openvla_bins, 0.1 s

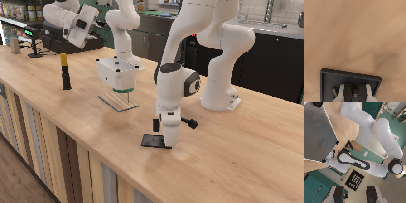R -264 -328 1223, 90 39 -17, 40 -92 -1, 30. L 54 142 962, -2 91 42, 6 42 -91, 8. Camera 547, 2 -91 -42

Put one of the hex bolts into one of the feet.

125 127 129 128 128 129 97 128 125 127 128 128 128 1
